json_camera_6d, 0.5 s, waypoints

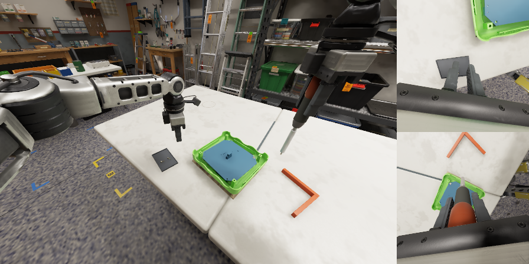R 263 -62 322, 0 79 62, -15 61 -78, 35. L -80 18 531, 0 79 61, 27 59 -76, 17. Base. Head -6 38. Camera 474, 0 -79 -62
{"right": {"position": [0.263, -0.062, 0.322], "rotation": [0.988, 0.092, -0.122, -0.153, 0.610, -0.777], "gripper": 0.035}, "left": {"position": [-0.080, 0.018, 0.531], "rotation": [0.963, -0.169, 0.212, 0.271, 0.589, -0.761], "gripper": 0.017}, "base": [0.000, 0.000, 0.000], "head": [-0.104, 0.664]}

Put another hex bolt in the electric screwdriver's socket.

{"right": {"position": [0.299, -0.048, 0.302], "rotation": [0.972, 0.142, -0.189, -0.236, 0.601, -0.764], "gripper": 0.000}, "left": {"position": [-0.033, 0.016, 0.535], "rotation": [0.983, -0.113, 0.148, 0.186, 0.604, -0.775], "gripper": 0.017}, "base": [0.000, 0.000, -0.171], "head": [-0.105, 0.664]}
